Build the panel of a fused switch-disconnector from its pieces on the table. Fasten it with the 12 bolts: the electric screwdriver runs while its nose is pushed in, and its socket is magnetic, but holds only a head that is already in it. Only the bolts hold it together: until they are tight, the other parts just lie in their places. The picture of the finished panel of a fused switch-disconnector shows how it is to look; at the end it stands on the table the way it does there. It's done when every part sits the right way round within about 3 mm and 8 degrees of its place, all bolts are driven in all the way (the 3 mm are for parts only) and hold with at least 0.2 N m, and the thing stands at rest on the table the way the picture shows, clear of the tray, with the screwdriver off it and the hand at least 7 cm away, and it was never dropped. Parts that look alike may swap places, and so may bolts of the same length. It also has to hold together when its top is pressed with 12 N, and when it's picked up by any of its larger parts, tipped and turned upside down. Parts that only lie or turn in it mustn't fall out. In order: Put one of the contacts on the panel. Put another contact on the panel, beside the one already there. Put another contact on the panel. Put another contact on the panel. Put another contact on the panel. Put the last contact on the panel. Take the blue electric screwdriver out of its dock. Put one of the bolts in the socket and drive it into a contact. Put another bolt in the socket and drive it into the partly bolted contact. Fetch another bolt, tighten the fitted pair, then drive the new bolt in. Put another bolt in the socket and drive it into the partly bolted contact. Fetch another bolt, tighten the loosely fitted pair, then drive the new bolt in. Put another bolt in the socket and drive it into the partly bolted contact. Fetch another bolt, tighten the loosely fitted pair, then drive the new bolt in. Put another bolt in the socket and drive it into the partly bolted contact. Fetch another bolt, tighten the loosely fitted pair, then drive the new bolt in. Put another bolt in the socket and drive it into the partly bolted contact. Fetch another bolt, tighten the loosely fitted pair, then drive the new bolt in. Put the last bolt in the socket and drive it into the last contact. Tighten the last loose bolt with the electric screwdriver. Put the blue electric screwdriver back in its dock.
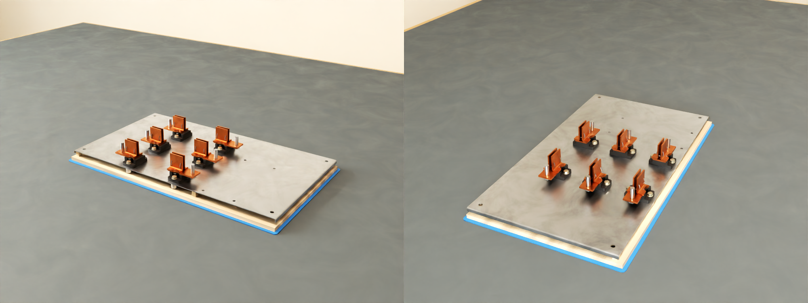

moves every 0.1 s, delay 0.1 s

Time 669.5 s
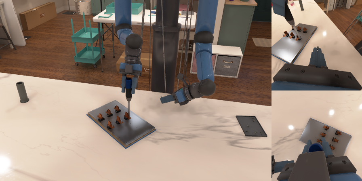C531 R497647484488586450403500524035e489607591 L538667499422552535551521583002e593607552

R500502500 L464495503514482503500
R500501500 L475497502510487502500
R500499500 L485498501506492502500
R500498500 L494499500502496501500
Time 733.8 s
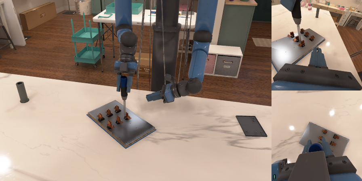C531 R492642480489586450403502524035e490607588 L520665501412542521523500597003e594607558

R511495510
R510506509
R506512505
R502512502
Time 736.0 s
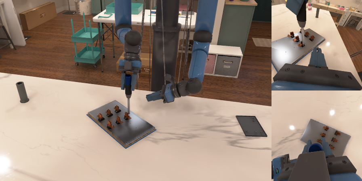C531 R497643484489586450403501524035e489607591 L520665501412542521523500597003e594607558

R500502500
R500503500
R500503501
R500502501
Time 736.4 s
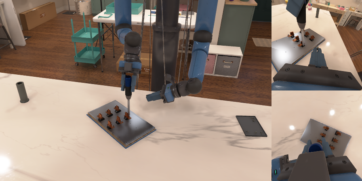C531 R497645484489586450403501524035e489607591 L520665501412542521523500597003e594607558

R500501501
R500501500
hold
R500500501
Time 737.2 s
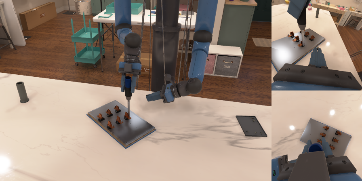C531 R497646484489586449403502524035e489607592 L520665501412542521523500597003e594607558

R500499499
R501499500
R502499501
hold
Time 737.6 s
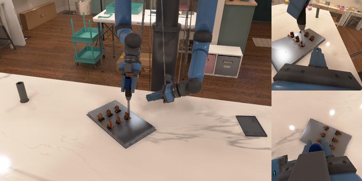C531 R497646484489586450403501524035e489607592 L520665501412542521523500597003e594607558

R501499501
R500499501
R499499501
R498500500
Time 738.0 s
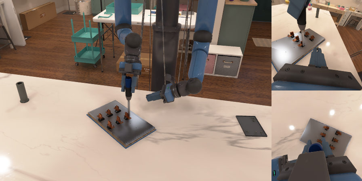C531 R497646484489586450403501524035e489607592 L520665501412542521523500597003e594607558

hold
hold
R501500500
hold
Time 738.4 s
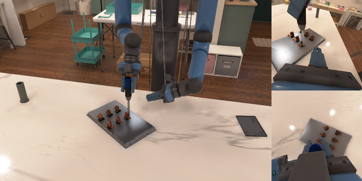C531 R497646484489586450403502524035e489607592 L520665501412542521523500597003e594607558

hold
hold
hold
hold
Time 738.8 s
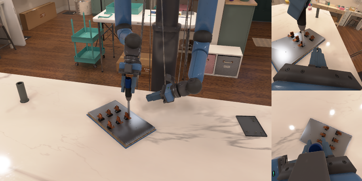C531 R497646484489586450403501524035e489607592 L520665501412542521523500597003e594607558

hold
hold
hold
hold
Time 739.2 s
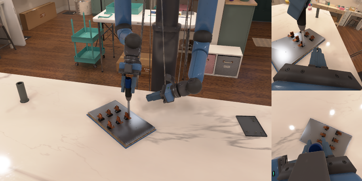C531 R497646484489586450403501524035e489607592 L520665501412542521523500597003e594607558

hold
hold
hold
hold
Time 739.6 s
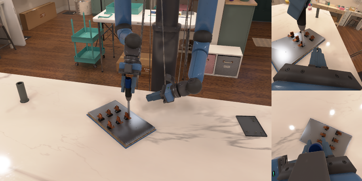C531 R497646484489586450403501524035e489607592 L520665501412542521523500597003e594607558

hold
hold
hold
hold
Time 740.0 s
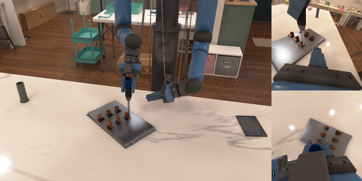C531 R497646484489586450403501524035e489607592 L520665501412542521523500597003e594607558

R500499501
R500500501
R500502501
R500504501
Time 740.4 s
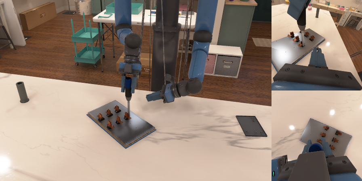C531 R497646484489586450403502524035e489607592 L520665501412542521523500597003e594607558

R500506502
R500507501
R500507501
R500506501
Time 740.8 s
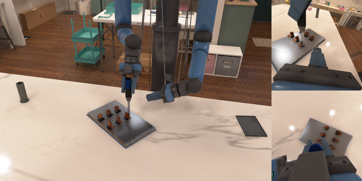C531 R497647484489585449403501524035e489607592 L520665501412542521523500597003e594607558

hold
hold
hold
hold
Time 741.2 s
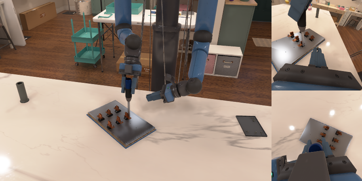C531 R497647484489585449403501524035e489607592 L520665501412542521523500597003e594607558

hold
hold
hold
hold
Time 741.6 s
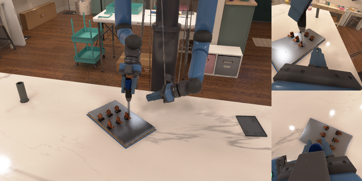C531 R497648484489585449403501524035e489607592 L520665501412542521523500597003e594607558

hold
hold
hold
hold
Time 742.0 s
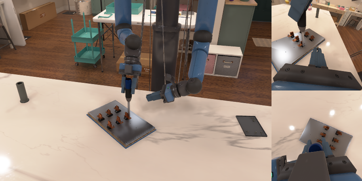C531 R497648484489585449403501524035e489607592 L520665501412542521523500597003e594607558

hold
hold
hold
hold
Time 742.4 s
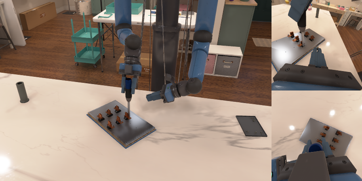C531 R497648484489585449403501522035e489607592 L520665501412542521523500597003e594607558

hold
hold
hold
hold
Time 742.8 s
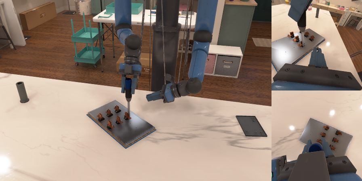C531 R497648484489585449403501523035e489607592 L520665501412542521523500597003e594607558

hold
hold
R500504501
R500502501
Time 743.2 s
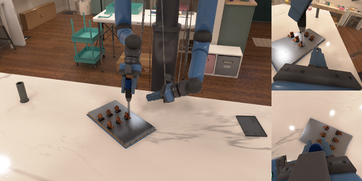C531 R497648485489585449403501523035e489607592 L520665501412542521523500597003e594607558

R500501500
R500500500
R499500500
R500501500
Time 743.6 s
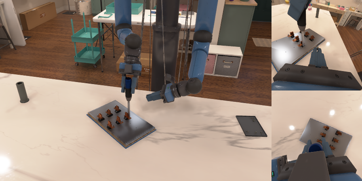C531 R497647484489586449403501523035e489607592 L520665501412542521523500597003e594607558

R500501500
hold
hold
hold
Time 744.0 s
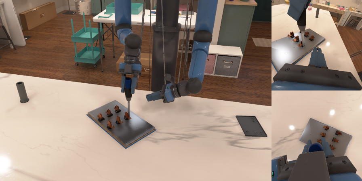C531 R497647484489586450403501523035e489607592 L520665501412542521523500597003e594607558

hold
hold
hold
hold
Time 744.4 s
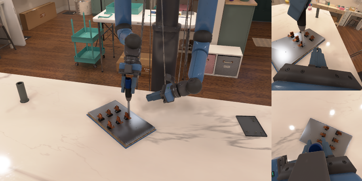C531 R497647484489586450403501523035e489607592 L520665501412542521523500597003e594607558

hold
hold
hold
hold
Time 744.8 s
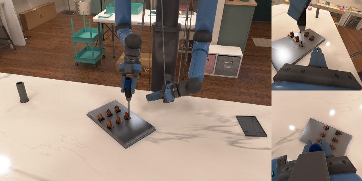C531 R497647484489586450403501523035e489607592 L520665501412542521523500597003e594607558

hold
hold
hold
hold
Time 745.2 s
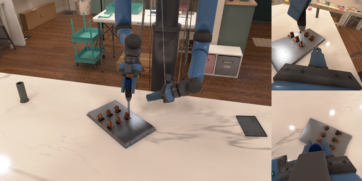C531 R497647484489586450403501523035e489607592 L520665501412542521523500597003e594607558

hold
hold
hold
hold
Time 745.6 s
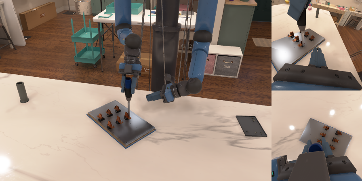C531 R497647484489586450403501523035e489607592 L520665501412542521523500597003e594607558

hold
hold
hold
R500500500
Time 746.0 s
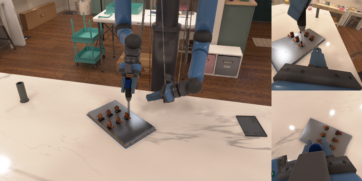C531 R497647484489586450403501523035e489607592 L520665501412542521523500597003e594607558

R500499500
R500497500
R500495501
R500494501
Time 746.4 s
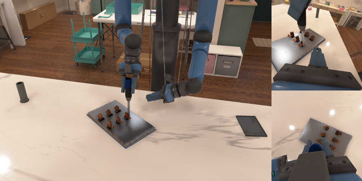C531 R497647484489586450403502523035e489607592 L520665501412542521523500597003e594607558

hold
hold
R500499500
hold
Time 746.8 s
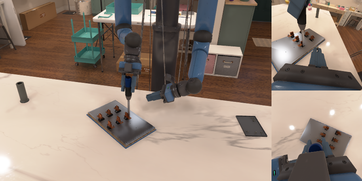C531 R497645485489586450403501524035e489607592 L520665501412542521523500597003e594607558

hold
hold
hold
hold
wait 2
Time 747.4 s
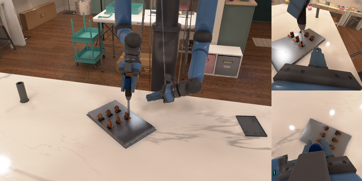C531 R497646484489586450403501524035e489607592 L520665501412542521523500597003e594607558

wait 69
R500492500
R500483500
R502475501
R505470503
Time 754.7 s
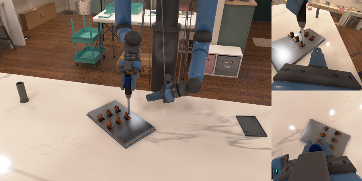C531 R497642484489586450403502524035e489607591 L520665501412542521523500597003e594607558

R514467509
R523466515
R528467517
R530468517
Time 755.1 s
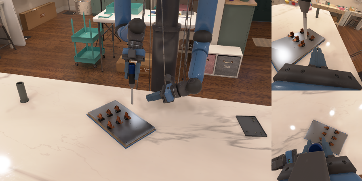C531 R502628488489586450403501524035e489607590 L520665501412542521523500597003e594607558

R528474516
R525482514
R520491511500500500500
R515498509
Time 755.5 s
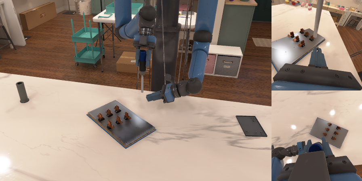C531 R514617495489586450403501524035e490607586 L520665501412542521523500597003e594607558

R508501506
hold
hold
hold
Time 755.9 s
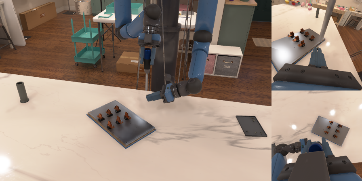C531 R518617497489586449403501524035e489607587 L520665501412542521523500597003e594607558

hold
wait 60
R501501500
R502507499
R502512498
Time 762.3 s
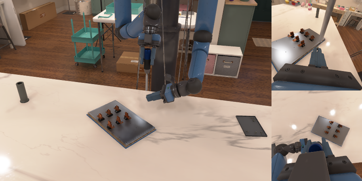C531 R518618497489586450403501524035e489607587 L520665501412542521523500597003e594607558

R501511499
R501508501
R500506501
R500504501
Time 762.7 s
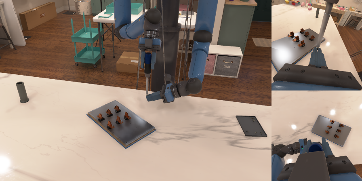C531 R519622497489586450403501524035e488607588 L520665501412542521523500597003e594607558

R500502500
R500502500 L500499500500501503500
L499498500502501510500
L498498500504500516509
